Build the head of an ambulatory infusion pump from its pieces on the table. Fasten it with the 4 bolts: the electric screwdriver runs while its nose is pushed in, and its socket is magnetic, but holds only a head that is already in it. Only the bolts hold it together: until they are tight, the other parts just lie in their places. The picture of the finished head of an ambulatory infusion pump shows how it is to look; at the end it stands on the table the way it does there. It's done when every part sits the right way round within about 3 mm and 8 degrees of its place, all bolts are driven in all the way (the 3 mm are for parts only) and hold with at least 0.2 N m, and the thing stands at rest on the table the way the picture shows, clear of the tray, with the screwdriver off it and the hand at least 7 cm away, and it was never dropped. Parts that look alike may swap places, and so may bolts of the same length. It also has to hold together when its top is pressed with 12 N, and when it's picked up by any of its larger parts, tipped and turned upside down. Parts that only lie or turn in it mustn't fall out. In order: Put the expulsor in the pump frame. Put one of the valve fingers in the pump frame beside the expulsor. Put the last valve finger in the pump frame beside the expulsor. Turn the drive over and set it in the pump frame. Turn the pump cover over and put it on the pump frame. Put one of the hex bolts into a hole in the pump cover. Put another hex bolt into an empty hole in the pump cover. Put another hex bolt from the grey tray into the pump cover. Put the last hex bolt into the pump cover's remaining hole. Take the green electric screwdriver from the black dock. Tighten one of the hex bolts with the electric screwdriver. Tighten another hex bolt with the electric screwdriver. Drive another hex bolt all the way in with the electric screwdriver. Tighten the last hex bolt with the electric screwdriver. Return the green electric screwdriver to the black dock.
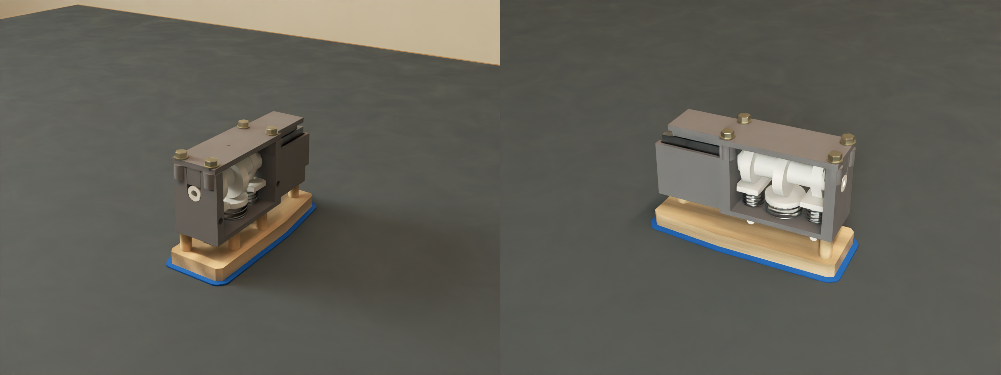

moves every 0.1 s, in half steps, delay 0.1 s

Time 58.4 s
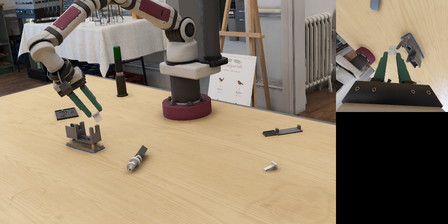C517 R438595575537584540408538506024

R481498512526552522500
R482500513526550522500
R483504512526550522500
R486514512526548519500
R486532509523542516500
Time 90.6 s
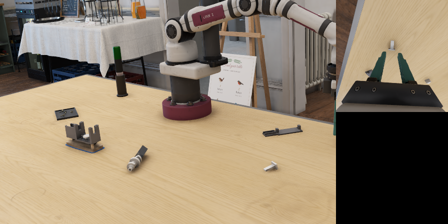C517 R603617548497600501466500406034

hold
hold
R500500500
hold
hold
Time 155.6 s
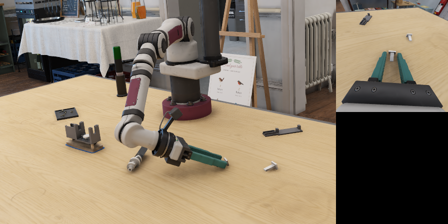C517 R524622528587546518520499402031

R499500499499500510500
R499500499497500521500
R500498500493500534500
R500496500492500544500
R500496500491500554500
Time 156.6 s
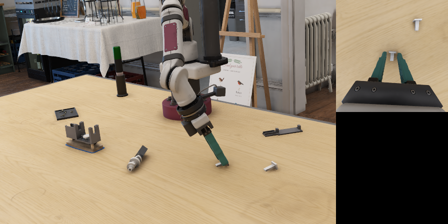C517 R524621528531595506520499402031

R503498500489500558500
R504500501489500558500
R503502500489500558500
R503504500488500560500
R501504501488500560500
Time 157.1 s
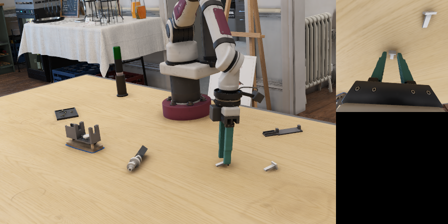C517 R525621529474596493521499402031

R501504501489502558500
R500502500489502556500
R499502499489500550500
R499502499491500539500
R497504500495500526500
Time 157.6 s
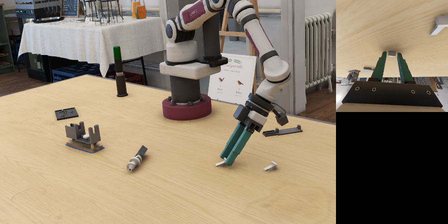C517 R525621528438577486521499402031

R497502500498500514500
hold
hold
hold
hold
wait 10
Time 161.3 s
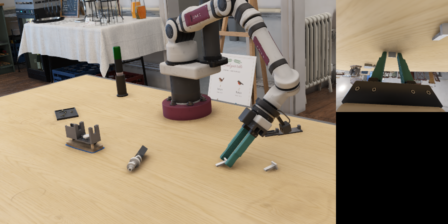C517 R525622529433573485521499402027

hold
hold
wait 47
R499486501
R494468503501502499500
R471464508507508487500
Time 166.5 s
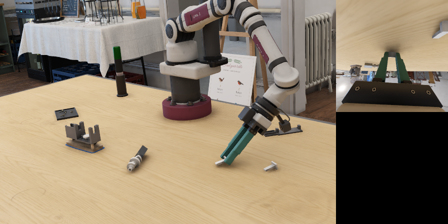C517 R524618529434574485521499402021

R443468515512514476500
R423474527513518466500
R415476538510522460500
R414476543504524457500
R415476544500526459500
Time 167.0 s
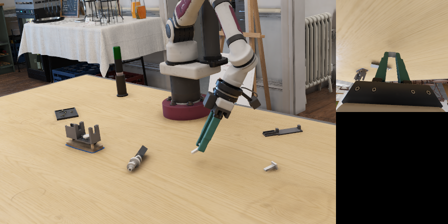C517 R505611536459591500506503400021

R417474543497526462500
R418472544494524465500
R420474548492524468500
R420476551491522472500
R420476551491522475500
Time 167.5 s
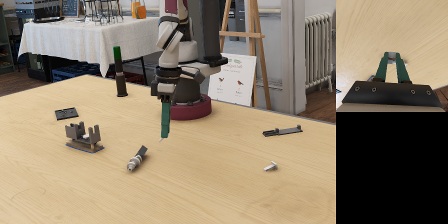C517 R484605548491600499485498401021

R417478551493524475500
R417484548493526475500
R418490544493526472500
R417490545493526469500
R414486548492526468500
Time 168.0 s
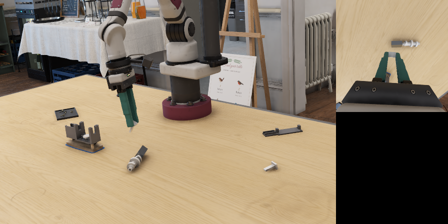C517 R462601560517598491462498408021

R414488548490526466500
R418490547487524466500
R431494542486520471500
R446496534486516476500
R457498526487512482500
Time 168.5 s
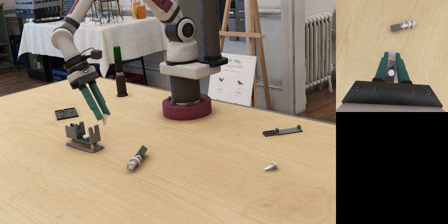C517 R442598572542587473443502418021

R464500521488510486500
R467502518488508489500
R470504518488508492500
R475510515488508492500
R476518511490508493500
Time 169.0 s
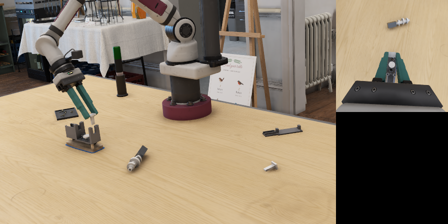C517 R434600576547579461437499422021

R487528505494504495500
R499532499499502499500
R504528496
R503518497
R501510499
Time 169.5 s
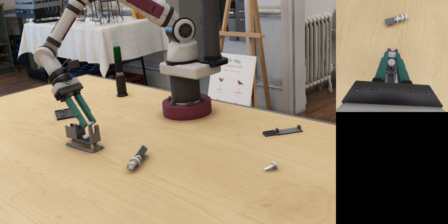C517 R433606576548578459436499423021

hold
hold
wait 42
R503504497499500499500
R503508494
hold
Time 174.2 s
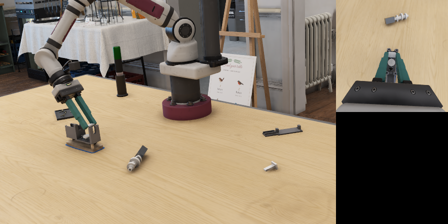C517 R433607576548577458436499423021

hold
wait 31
R500500503
hold
hold
hold
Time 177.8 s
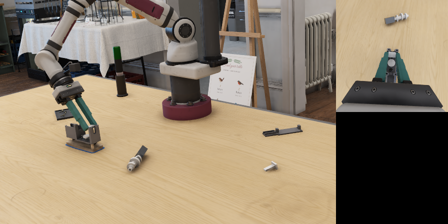C517 R433607576548577458436499423021

hold
hold
hold
hold
hold
hold
hold
hold
hold
hold
hold
hold
hold
hold
hold
hold
hold
hold
hold
hold
hold
hold
hold
hold
hold
hold
R499500499
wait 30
R500502500
R501504499
R501504499
R500504500
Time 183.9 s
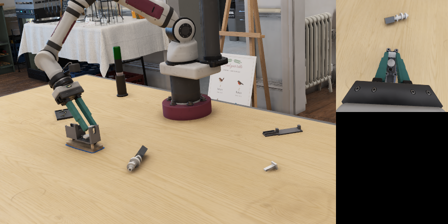C517 R433608575548577458436499423021

R500506500502500504500
R500506500504500507500
R500506500507500507500
R500506500506500505500
R500510500
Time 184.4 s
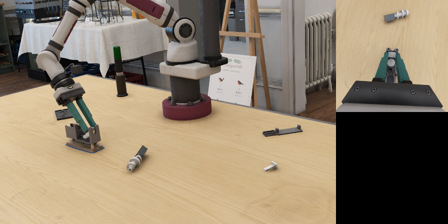C517 R433610575544581461436498423021

R500512500
R499512501
R501512501
R501512501
R501512501
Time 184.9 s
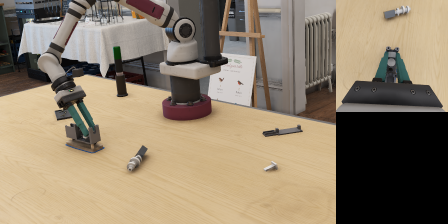C517 R433612575544581461436498423021

R500512503
R500512503
R500510503
R501508501
hold
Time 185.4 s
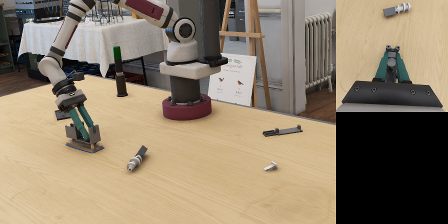C517 R433615575544581461436498423021

R500500500
hold
hold
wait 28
R500500503500500500515
R500500503500500500509
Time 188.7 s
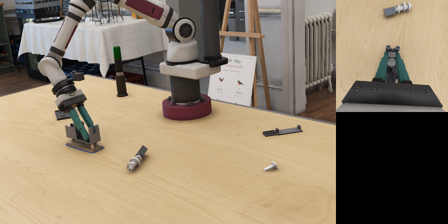C517 R433615575544581461436498423025

hold
hold
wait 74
R496486502
R492468506
R488444510501500501500
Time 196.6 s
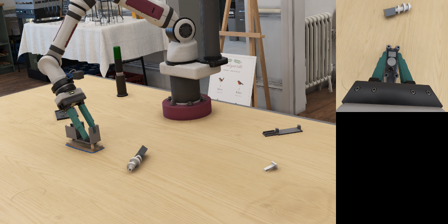C517 R433611576544581461436498423030

R488426513501498501500
R517440491509492505500
R555468461519484509504
R580490446522480512500
R587502445519478515500
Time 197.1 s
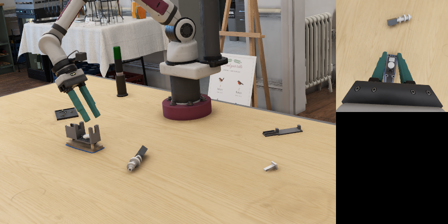C517 R441600571541588475443502418034

R589510446518478516500
R589512443515478516500
R591512443512478517500
R594512446509476517500
R594512448509476517500
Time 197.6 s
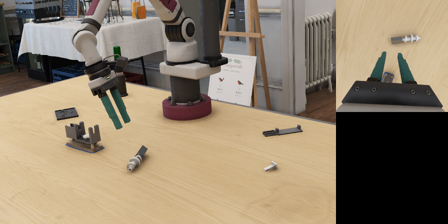C517 R467603556527596496463506407034

R593512450508476515500
R590512447508478515500
R589512446509478514500
R589512449508478512500
R589510449506478514500
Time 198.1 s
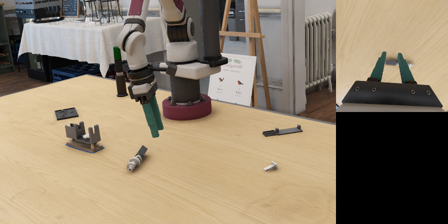C517 R488605544513599507480510403034

R590508450506480514500
R594508451508480515500
R597512451505478518500
R596516453502476521500
R596516453499476521500
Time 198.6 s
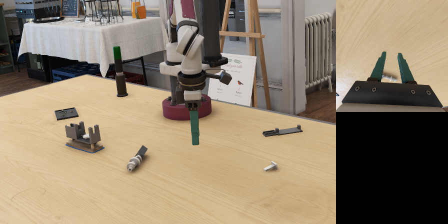C517 R512608531494599514497514401034

R599514453495474523500
R598512457492472526500
R596510461488472527500
R599508467484472526500
R602508469481472526500
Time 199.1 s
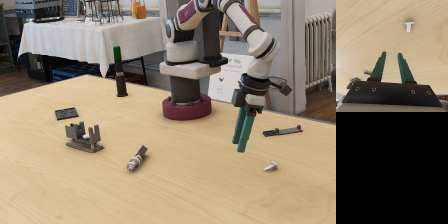C517 R541610520466594500521507402034

R595514474480474522500
R584522480479476519500
R553530487486484512500
R519534491493492504500
R501526496
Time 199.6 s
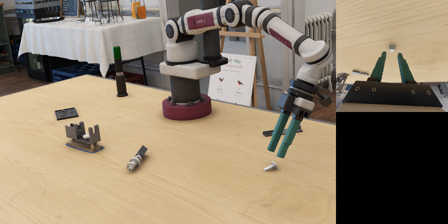C517 R555616517456588484534500406034

hold
hold
hold
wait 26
R500502500
R497510500
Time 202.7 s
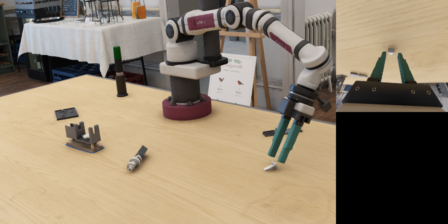C517 R555617517456588483534499406034

R496520502501500501500
R496522502
R499518501
R500512500
R499506501
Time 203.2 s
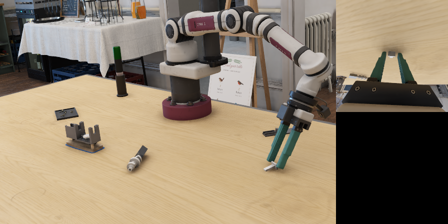C517 R554621517456588484534500406034

R497504500
hold
R500500500
R500500500500500500467
hold
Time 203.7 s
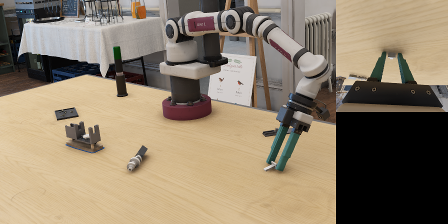C517 R554622517456588484534500406034

R500500500
hold
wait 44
R500498500
R497484500
R492466503503498500500
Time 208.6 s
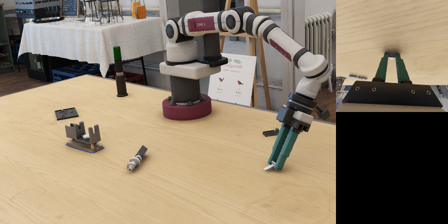C517 R553620517456588484535500406021

R466460513516490501500
R437464526531482502500
R415474538543474501500
R407484547547470500500
R404488553547468497500
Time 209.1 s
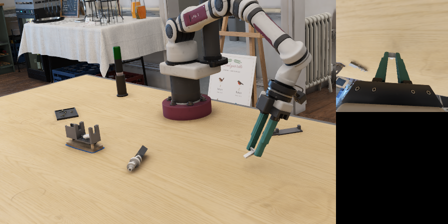C517 R537613524458591499551524417021

R404488559545468496500
R406486557544466494500
R407484553541466494500
R404482553538464494500
R403482554535462494500
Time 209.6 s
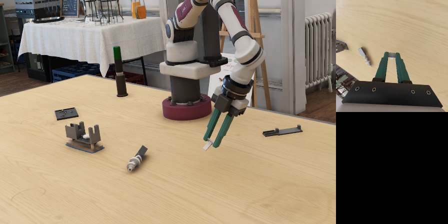C517 R512609537460589519575544451021

R403480554532464495500
R403478552532464495500
R406476552534464496500
R407474556532464497500
R409474557531464496500
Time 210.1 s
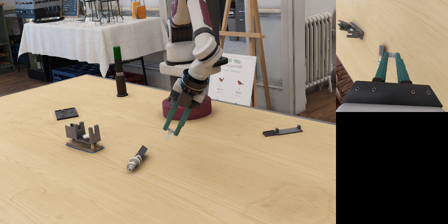C517 R484603552456584531588548496021

R410476553534466496500
R408478551537466496500
R407480550537466496500
R406482549537466493500
R404482547538466494500
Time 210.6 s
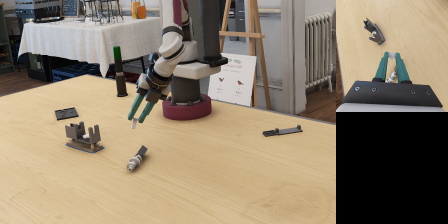C517 R460598564450576541586537537021

R401484547541466494500
R400486546542464493500
R400492546542464490500
R401500545542466490500
R411514540538470492500
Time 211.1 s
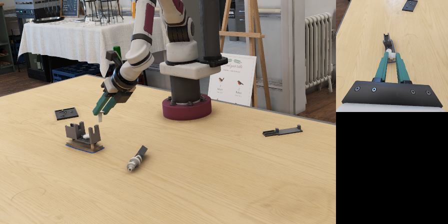C517 R436596575443565550573512567021

R428528531531474493500
R454536520520484496500
R478538512
R493530507
R499520504
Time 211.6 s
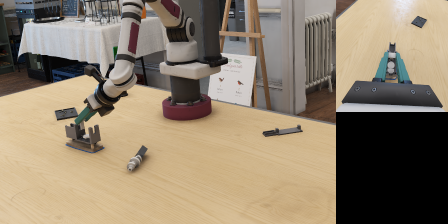C517 R426605580438559553564499576021

R499510501
hold
hold
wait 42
R500504500500498500500
R499506501
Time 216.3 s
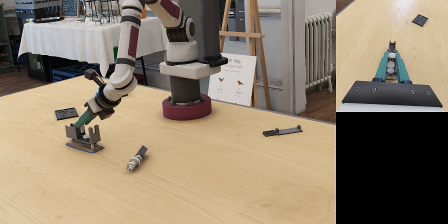C517 R425606580438559552564499577021

R499506501
hold
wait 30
R499500501
hold
hold
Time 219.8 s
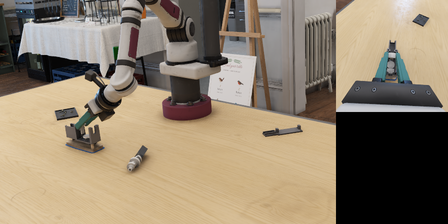C517 R425607581438559552564499577021

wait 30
R500504500
R501506501
R500504503
R499504501498502496500
R497506503497502494500
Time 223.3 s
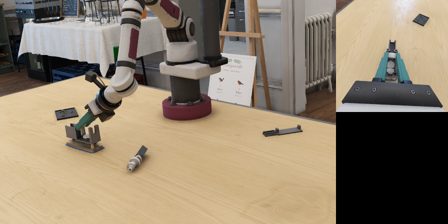C517 R425608581438559552564499577021

R497508503496500493500
R496508502494500492500
R496510502
R500500500501500501500
hold
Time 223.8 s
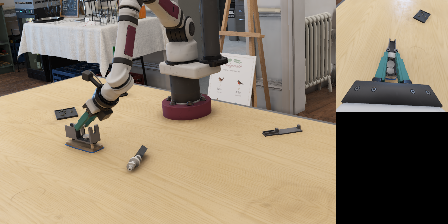C517 R425608581441562551564499577021

hold
hold
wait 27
R500498500
R501496499
hold
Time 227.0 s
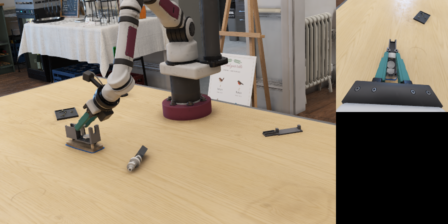C517 R425608581440562551564499577021

hold
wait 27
R500498500
R501496499502500504500
R501494499503500506500
R501496499
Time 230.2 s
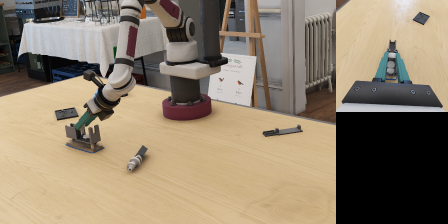C517 R425607581439560552564499577021

R501500499501500501500
hold
R500500500
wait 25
R499498501
hold
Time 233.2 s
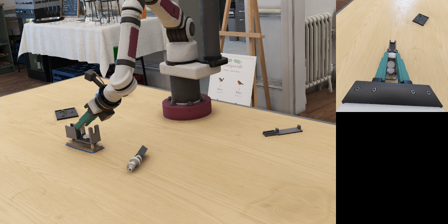C517 R425607581439559552564499577021

hold
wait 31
R500502500
R500504500
R500508500
R500508500
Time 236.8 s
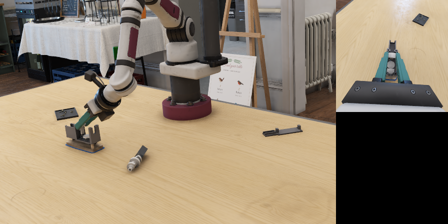C517 R425608581439559552564499577021

R500508500499500499500
R500508500496500496500
R500506503493500493500
R499506504494500492500
R499506504496500493500
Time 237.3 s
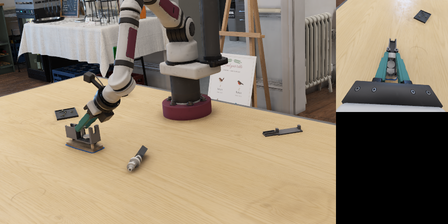C517 R425609581440563550564500577021

R500510503
R500514503
R499500501499500499500
hold
hold
